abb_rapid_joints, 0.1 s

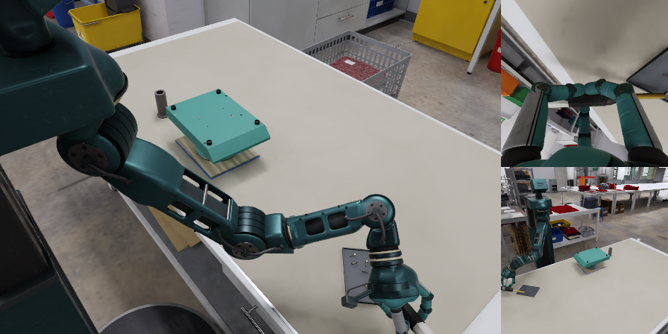R joints 40 40 75 -53 -96 -83, 445 -459 62, 16 -43 -89, 80 58 -14, 15, tips 0 -7 143, 7 4 144, -28 16 153. Torso joints 546. Base. Camera -33 -556 813, 46 59 -67, 79 -61 1
MoveAbsJ [39.6,39.6,75.1,-52.8,-96.3,-82.6], vmax, fine, tool0;
g_MoveTo 15.2;
Set_thumb [0.0,-7.4,142.6];
Set_index [6.7,3.9,144.2];
Set_middle [-28.2,16.3,152.6];
Set_torso [545.9];
Set_base [0.0,0.0,0.0];

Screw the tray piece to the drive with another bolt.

MoveAbsJ [39.4,39.2,75.0,-52.8,-96.1,-82.1], vmax, fine, tool0;
g_MoveTo 0.1;
Set_thumb [0.0,-2.5,139.8];
Set_index [-8.4,-5.2,132.1];
Set_middle [11.5,-6.6,126.5];
